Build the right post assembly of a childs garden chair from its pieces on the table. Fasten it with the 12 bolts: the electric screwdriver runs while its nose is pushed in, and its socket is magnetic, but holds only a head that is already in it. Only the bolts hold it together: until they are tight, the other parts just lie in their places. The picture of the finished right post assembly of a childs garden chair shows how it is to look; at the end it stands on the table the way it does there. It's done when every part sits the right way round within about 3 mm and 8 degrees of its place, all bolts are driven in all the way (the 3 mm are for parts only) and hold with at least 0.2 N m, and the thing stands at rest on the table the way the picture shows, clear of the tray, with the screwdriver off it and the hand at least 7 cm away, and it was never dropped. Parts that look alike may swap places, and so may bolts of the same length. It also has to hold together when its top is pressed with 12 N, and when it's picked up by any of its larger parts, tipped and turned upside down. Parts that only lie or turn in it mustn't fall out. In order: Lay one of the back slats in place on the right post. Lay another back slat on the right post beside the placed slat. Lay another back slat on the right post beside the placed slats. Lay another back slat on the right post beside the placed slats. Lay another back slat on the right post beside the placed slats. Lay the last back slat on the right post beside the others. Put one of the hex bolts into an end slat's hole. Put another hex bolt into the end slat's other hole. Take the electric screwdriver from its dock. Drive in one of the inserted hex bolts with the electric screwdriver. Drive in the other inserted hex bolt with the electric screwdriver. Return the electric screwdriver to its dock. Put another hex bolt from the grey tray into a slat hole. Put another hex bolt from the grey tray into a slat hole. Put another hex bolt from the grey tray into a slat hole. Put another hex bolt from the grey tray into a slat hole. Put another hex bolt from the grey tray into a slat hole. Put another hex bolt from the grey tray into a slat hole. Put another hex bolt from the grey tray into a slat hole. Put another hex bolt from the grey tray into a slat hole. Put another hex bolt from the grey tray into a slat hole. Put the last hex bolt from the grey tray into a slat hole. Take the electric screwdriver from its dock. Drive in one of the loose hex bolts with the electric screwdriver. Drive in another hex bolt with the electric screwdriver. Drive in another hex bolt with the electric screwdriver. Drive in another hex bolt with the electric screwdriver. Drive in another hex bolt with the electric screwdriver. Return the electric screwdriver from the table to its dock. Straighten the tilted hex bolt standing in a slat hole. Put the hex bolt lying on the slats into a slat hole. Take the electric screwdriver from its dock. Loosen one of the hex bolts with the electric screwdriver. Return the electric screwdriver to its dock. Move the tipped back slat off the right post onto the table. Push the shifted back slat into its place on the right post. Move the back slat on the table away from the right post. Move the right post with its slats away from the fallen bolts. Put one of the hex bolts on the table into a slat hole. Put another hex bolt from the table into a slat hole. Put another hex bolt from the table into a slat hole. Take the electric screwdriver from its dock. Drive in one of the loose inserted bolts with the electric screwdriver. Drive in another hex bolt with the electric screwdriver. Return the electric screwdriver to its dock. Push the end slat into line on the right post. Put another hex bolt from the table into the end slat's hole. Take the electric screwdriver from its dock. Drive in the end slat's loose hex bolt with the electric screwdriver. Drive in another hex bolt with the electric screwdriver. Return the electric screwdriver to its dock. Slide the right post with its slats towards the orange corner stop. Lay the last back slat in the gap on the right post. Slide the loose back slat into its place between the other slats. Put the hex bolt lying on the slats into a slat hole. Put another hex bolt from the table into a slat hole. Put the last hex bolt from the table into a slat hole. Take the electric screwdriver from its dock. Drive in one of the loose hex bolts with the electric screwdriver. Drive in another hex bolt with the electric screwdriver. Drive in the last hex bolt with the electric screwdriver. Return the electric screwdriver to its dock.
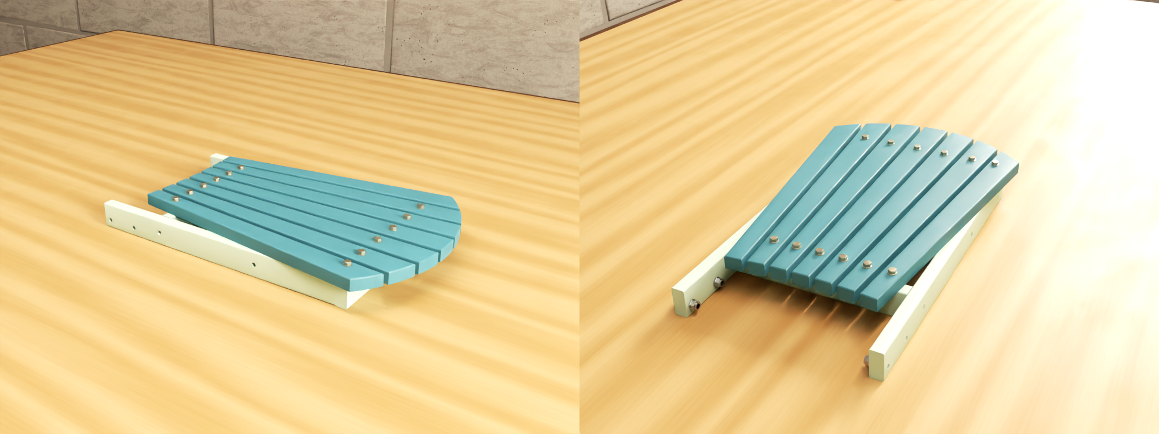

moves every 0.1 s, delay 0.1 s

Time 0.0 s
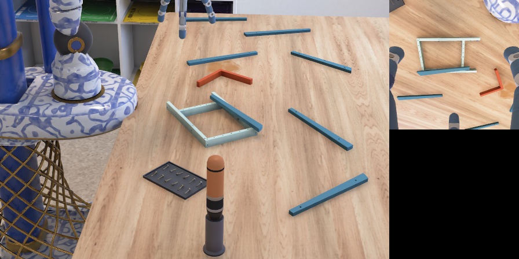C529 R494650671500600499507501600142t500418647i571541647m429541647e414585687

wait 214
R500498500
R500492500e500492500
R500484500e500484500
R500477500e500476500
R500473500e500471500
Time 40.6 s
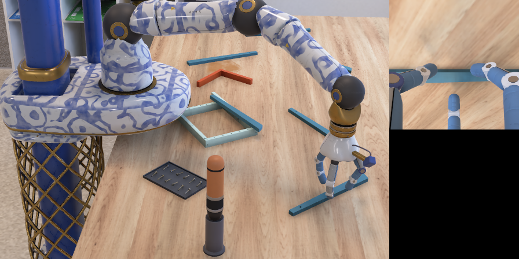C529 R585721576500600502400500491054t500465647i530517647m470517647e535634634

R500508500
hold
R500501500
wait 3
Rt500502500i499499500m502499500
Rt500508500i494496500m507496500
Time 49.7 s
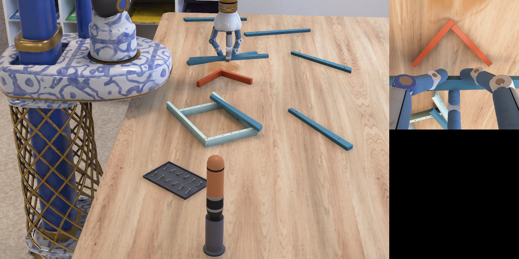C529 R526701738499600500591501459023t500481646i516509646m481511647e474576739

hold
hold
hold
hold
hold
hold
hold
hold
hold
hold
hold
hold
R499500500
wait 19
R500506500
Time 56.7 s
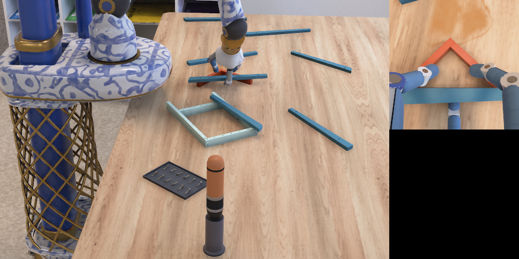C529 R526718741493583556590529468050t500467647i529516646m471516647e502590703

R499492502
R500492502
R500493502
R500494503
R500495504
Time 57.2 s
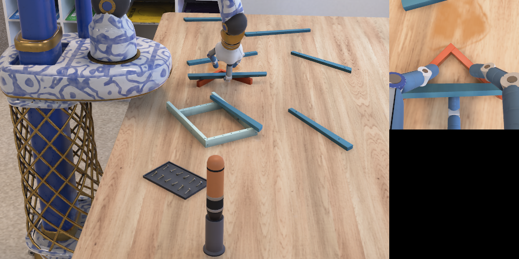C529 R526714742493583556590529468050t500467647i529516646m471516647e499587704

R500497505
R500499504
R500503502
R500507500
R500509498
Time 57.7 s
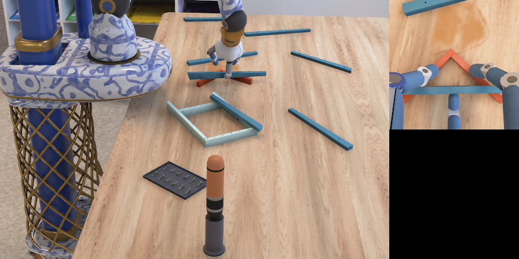C529 R526714743493583556590529468050t500467647i529516646m471516647e500587705

R500510498
R500509500
R500508502
R500505504
R499502506
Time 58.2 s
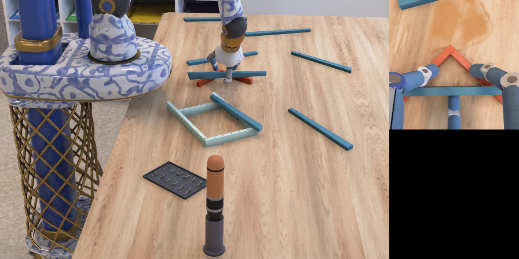C529 R526719744493583556590529468050t500467647i529516646m471516647e503590704

R499499507
R499498506
R500497503
R500496501
R500494501
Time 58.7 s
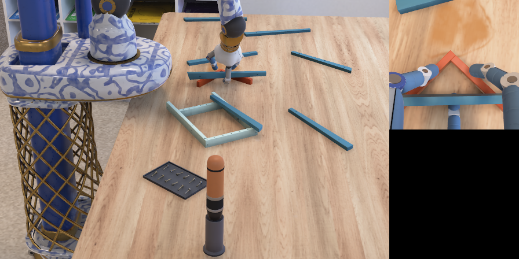C529 R525719746493583556590529468050t500467647i529516646m471516647e503590705

R500494501
R500494501499500500500
R500494500498500500500
R500492500494500500500
R500490500490500500500
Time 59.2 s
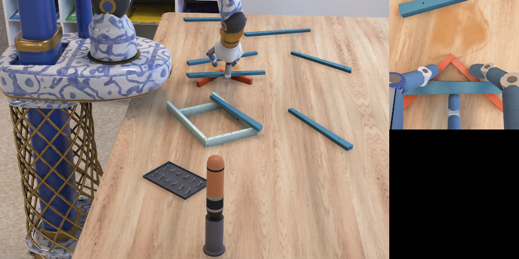C529 R525715746493584554590528468050t500467647i529516646m471517647e499586708

R499487502485500499500
R499485504483500499500
R500488504488500499500
hold
hold
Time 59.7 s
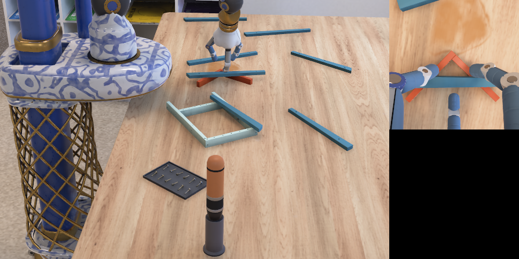C529 R525710747495594535591519462050t500467647i529516646m471516647e489579719

hold
hold
hold
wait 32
R500495500497500500500t500498500i502501500m499501500
R501487499494500499500
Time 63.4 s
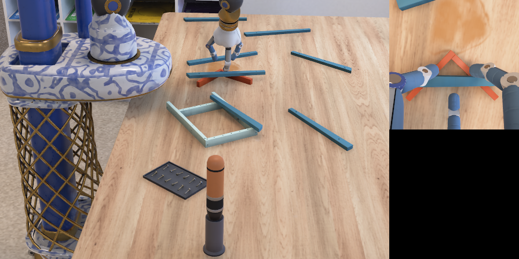C529 R525710747495594534591519462050t500467647i529516646m471517647e489579720

R501478499491500499500
R501473499488499499500
R502472500487499499500
R502473500487499499500
R502475499489500500500
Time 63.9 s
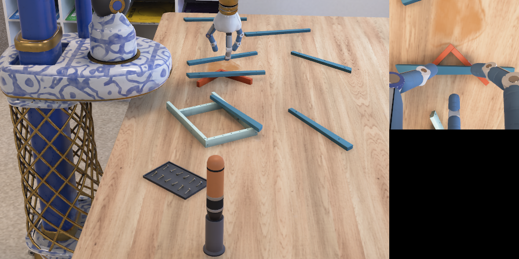C529 R526698746498599517592509461054t500465647i531517647m470517647e475572728

R501478498490500500500
R501482498491500500500
R501485499492499500500
R501490500495500500500
R500495500497500500500
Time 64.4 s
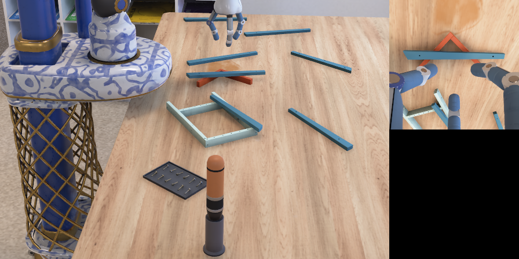C529 R527688745499600502592501461054t500465647i531517647m470517647e468570730

hold
R500500500
hold
hold
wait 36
R500503500t500505500i496498500m504498500
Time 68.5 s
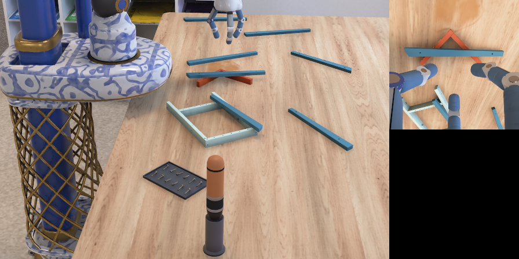C529 R527687745499600500592501460054t500465647i531517647m470517647e468570731

R499512501
R499522501500501500500t500501500i499499500m502499500
R498531502499502500500t500507498i491495497m510494497
R498535502499502500500t500501500i498499500m501499500
R498536502499502499500
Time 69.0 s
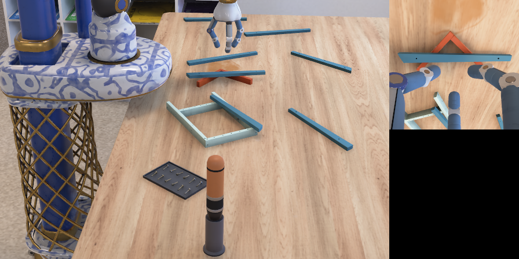C529 R526698745499600499591501459039t500472646i524514645m477513646e472573734

R498533501
R498530501
R498526501
R499522501
R499518500
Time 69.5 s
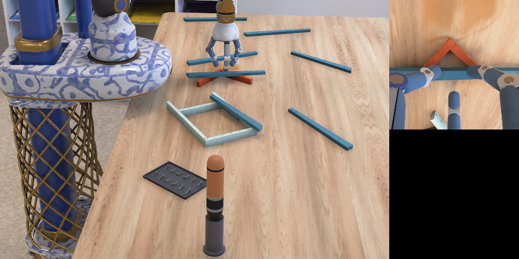C529 R525715746500600498590500457043t500470647i525514646m474515647e484582741

R500513500
R500508500
R500504500
hold
hold
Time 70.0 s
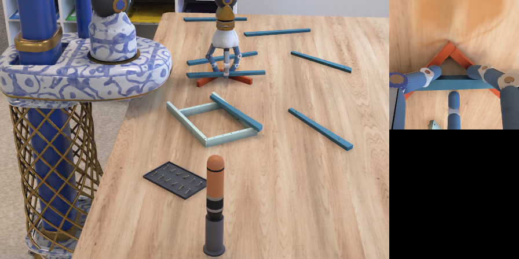C529 R525718746500600499590500457043t500471646i525515646m474515647e486585742

Ri501501500
hold
Rt500499500i501501501
Rt500505500i496497501m505497500
Rt500511500i491495500m510494500
Rt500502500i499499500m502499500
Rt500503499i494496498m506497498
Rt500502499i495497499m505497498
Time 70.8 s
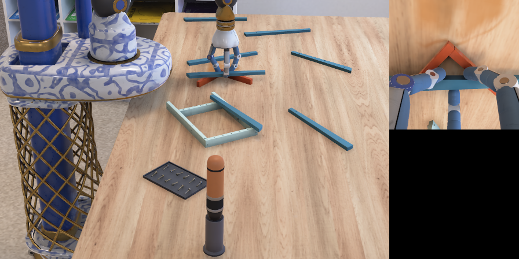C529 R525719746500600499590499457031t500476646i521512646m480512647e486585741

Rt500505499i494497499
hold
Rm504497498
Rt500502499
hold
Ri497500499
hold
hold
Ri497501499
hold
Rt500501500
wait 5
R500499500
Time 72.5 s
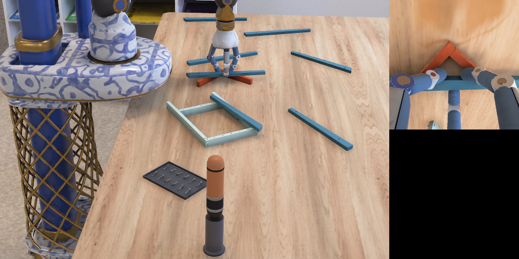C529 R525719746500600499590500457026t500479646i518510645m481511646e486585742

R500498500
R500497500t500502499i498499499
R500496499
R501491498
R503485496
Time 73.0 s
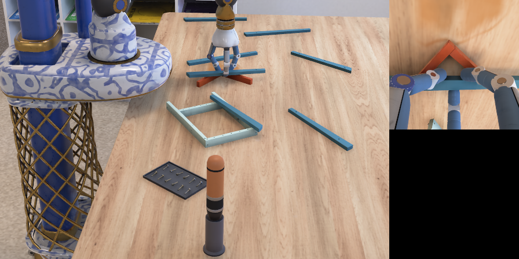C529 R525717746500600499590500457025t500479646i518509645m481511646e485583741

R506477491
R510470486500499500500
R516470477500488501500
R521475468500474501500
R517484458500465501500e505494471
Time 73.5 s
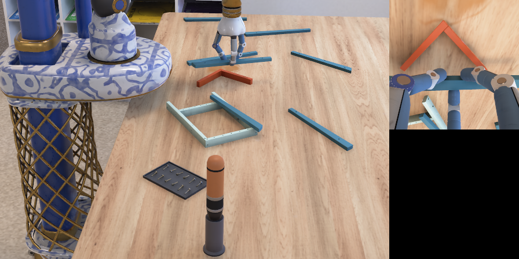C529 R531705739499600499595500468025t500479646i518509645m481511646e481578735

R508492451500462501500i497501500
R498496448500462500500
R491497448500462500500
R486497449500462500500i497500499
R485497450500462501500
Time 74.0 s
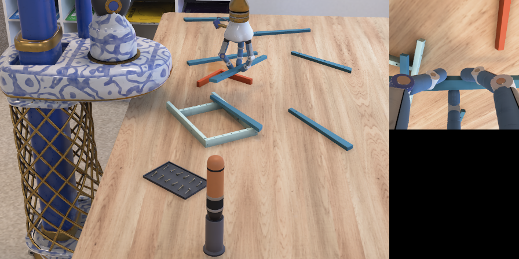C529 R533701713500600499594500535025t500479646i517509646m481511646e483574718

R485497451500462501500i498500499m504498499
R484498451500462501500
R485498453499464500500
R487497455499466500500
R489497460500469500500
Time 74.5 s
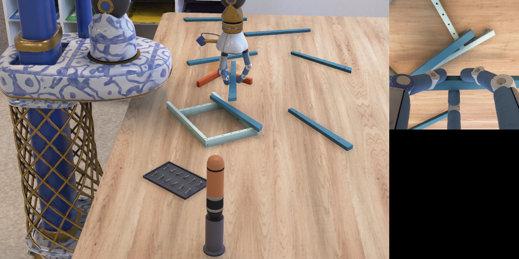C529 R526699686500600499547501588025t500479646i517509645m481511647e479572698

R490498463500472501500
R491499468499476500500
R492499473499479500500
R493499478500483500500
R495500482500486500500
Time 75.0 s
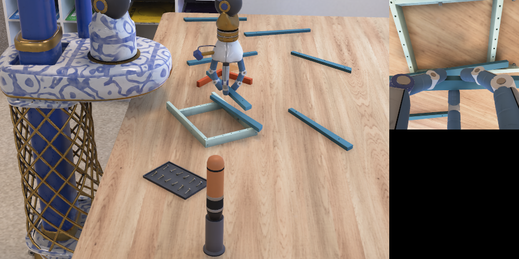C529 R523699671500600500509500600025t500479646i517509645m481511647e476572689

R497500489499491500500m505497498
hold
hold
hold
hold
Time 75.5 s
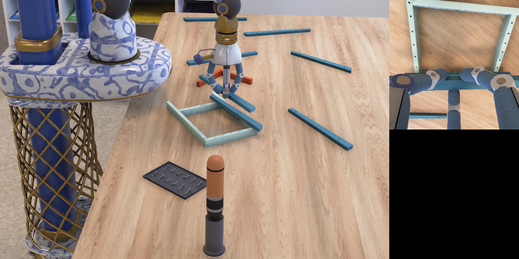C529 R522699667500600499499501600025t500479646i517509645m481511646e476572686

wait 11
R500500500
R500507499
R499515498501501500500
R499521498
R499524498500501500500
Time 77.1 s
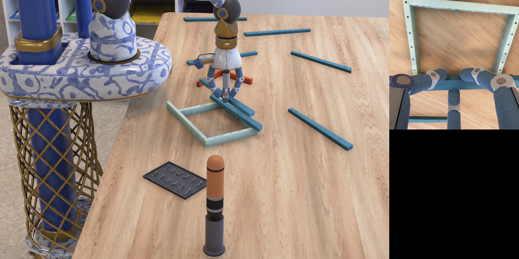C529 R522704666500600500500500600025t500479646i517509645m481511646e479575684

R499524498i498501500
R499522498500501500500
R499518499
R499515499t500501500i498501499
R499512500
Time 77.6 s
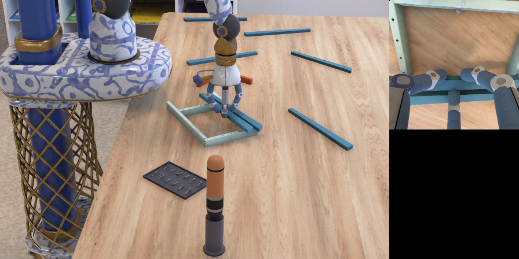C529 R522715665499600500501500600025t500479646i517509646m481511646e486581680

R500509500
hold
R500501500
hold
hold
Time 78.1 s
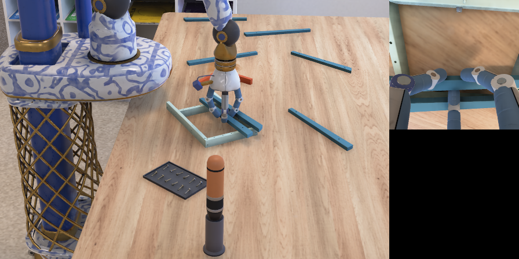C529 R522718665500600500501500600025t500479646i517509645m481511646e488583679

hold
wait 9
Ri498501500
hold
hold
R500500501
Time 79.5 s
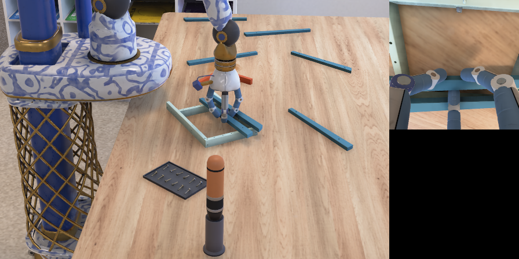C529 R522718665500600500501500600025t500479646i517509646m481511646e488583679

hold
R499500501
Rt500502499i498499499
Rt500501500i500499500m501500500
Rt500499500i501500500m498501500
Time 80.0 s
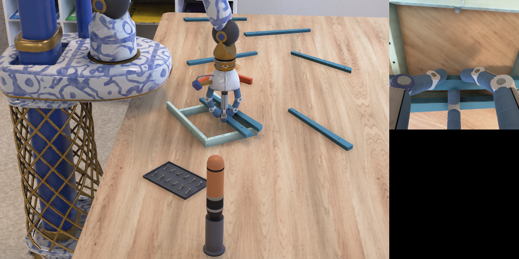C529 R521718666500600500501500600023t500480646i517509646m483510646e488582679

Rt500498500i502501500m497502500
Rt500497500i503502500m497502500
Rt500497500m497502500
hold
Ri502501501m499501501
Rt500499501i502502501m499501501
R500497500501500496500t500499501
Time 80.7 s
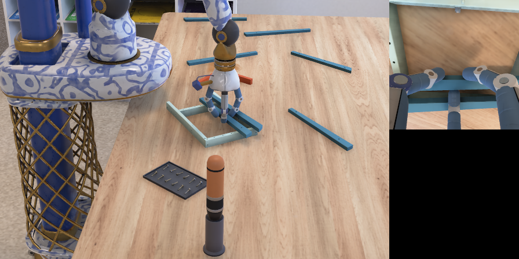C529 R521718666500600500501500600032t500476646i521511646m479512646e488582679

R499494499504500492500
R496493497506500489500
R495494496506501488500t500498500i502501500m499501500
R497496497504501491500t500493500i506504500m494503500
R500498499t500487500i511506500m489506500
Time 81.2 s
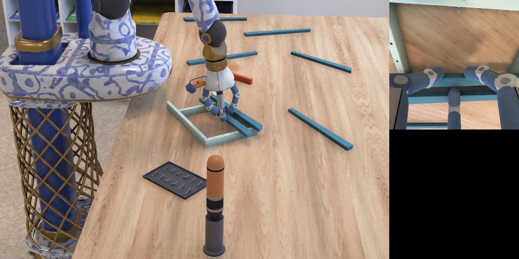C529 R521715665515599507501492600035t500474647i522513646m478513647e478580670

R503501502t500484500i514508500m485508500
R504501503t500483500i516509500m484509500
R503501503t500483500i516509500m484509500
R503501503t500482500i516509500m484509500
R503501503t500482500i516509500m484509500
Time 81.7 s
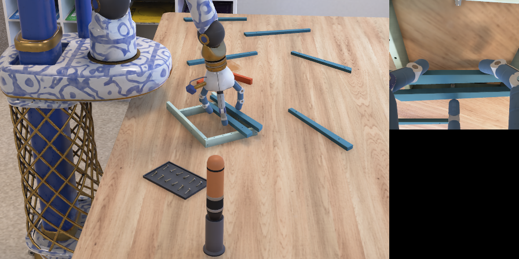C529 R522715666516598508501491600089t500446647i545526647m455526647e477581668

R503501503t500485500i516509500m484509500
R503501503t500483500i516509500m484509500
R504500503t500485500i516509499m484509499
R504500503
R503501503t500494500
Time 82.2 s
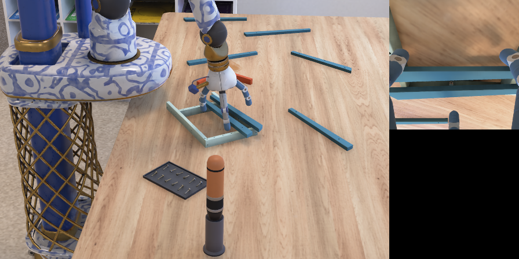C529 R524716668516598509501491600141t500422647i568539647m432539647e478581669

R503501502t500495499i501501500m499501500
R504500502t500498499
R504499503
R503499504t500501500
R502499503
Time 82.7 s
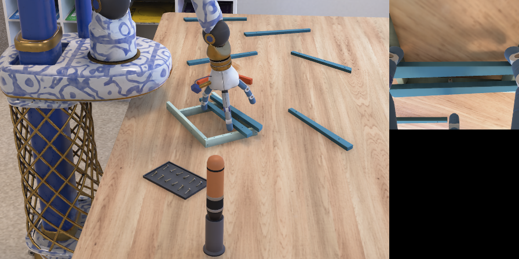C529 R525716669516598508501491600142t500418646i571541646m429541646e480582670

R502499501
R502499501
R503500502
R505500503
R507499503
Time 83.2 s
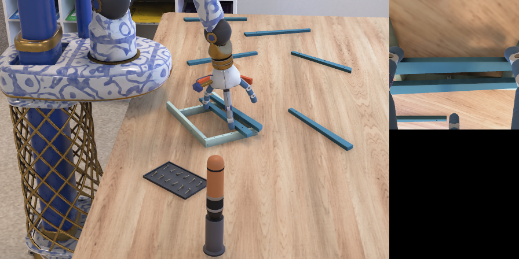C529 R527716670516598508501491600142t500418646i571541646m429541647e480581671

R507499503
R507500503
R506500503
R506500503
R504500502e504501503
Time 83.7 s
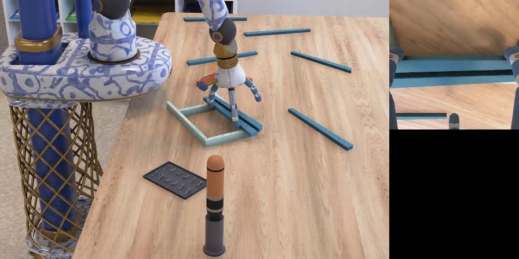C529 R530716672516598508501491600142t500418646i571541646m429541647e483582673

R502500501
R501500501
hold
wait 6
R500498500
R499492499500500501500
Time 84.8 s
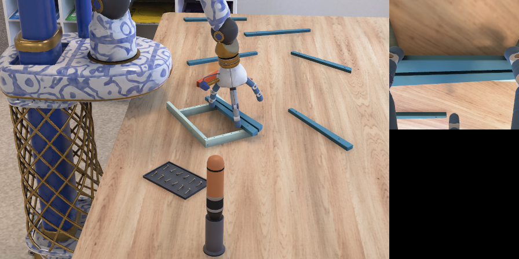C529 R531716673516598509501491600142t500418646i571541646m429541647e483582674

R497484499499500502500
R498477499498500504500
R500473501497500506500
R501472502496500507500
R501473503497500507500
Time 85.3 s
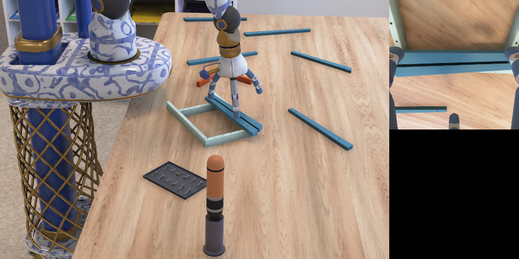C529 R530706672510599505501495600142t500418646i571541646m429541647e479575683

R501476502497500506500
R502479501498500505500
R501483501498499505500
R501487501
R500493500499500502500e500499507
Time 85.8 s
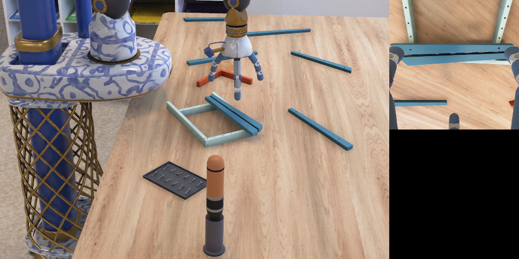C529 R530694673501600500501500600142t500418646i571541646m429541647e476572689

hold
hold
hold
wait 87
R501500500t500503500i497498500m502499500
R509499498t500506500i495497500m504497500
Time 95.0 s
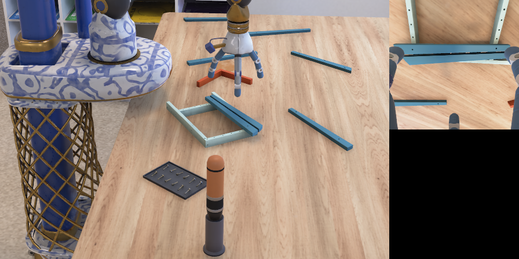C529 R530693673500600499501501600142t500418646i571541646m429541647e476572690

R519499496t500507500i494496500m506497500
R529499493t500510500i496497500m509495500
R536500491500499500500t500505500i494497500m505497500
R544499489t500507500i491495500m507496500
R549499489t500507500i490494500m509495500
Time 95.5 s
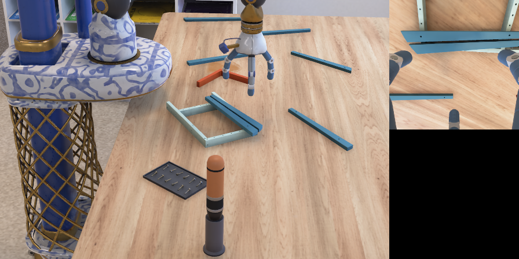C529 R544693671499600500500500600125t500430647i562535647m439535647e486579687

R551499488t500507500i490494500m510494500
R551499488500499499500t500506500i490494500m510494500
R548499488t500506500i490494500m510494500
R544500489t500506500i490495500m510494500
R539500490t500507500i490494500m510494500
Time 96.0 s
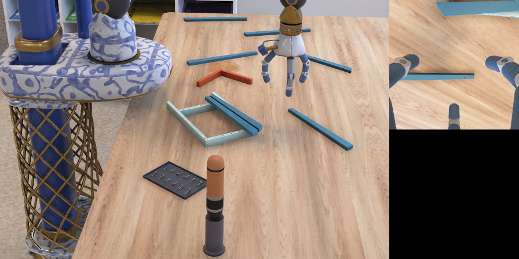C529 R570692666499600500499500600095t500441647i546526647m454527647e502594684

R535500491t500508500i495497500m510495500
R530499492t500509500i493496500m510494500
R527499494t500509500i494497500m505497500
R522500495t500510500i496498500m505497500
R518500495t500512500i496497500m504498500
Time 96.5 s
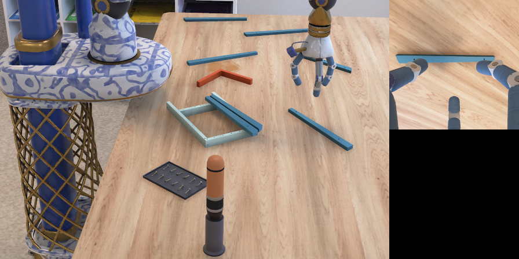C529 R585692663499600500499500600070t500452647i536521647m466520647e510607682

R510500496t500507500i496497500
Rt500505500i496498500
Rt500503499i496498499m504498499
R500499500500499500500t500508498i491495497m509494497
Rt500501500i499500500m499500500
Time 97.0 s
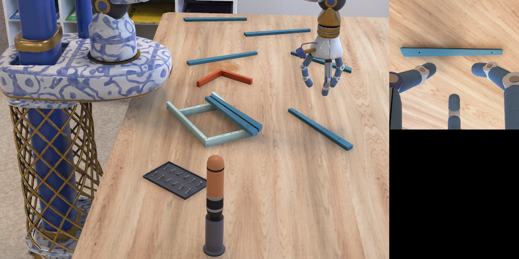C529 R590692662500600500499500600055t500464647i531518647m470517647e513613682

Rt500499501m497502501
hold
hold
hold
Ri501500500
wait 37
R500501500
R500508499
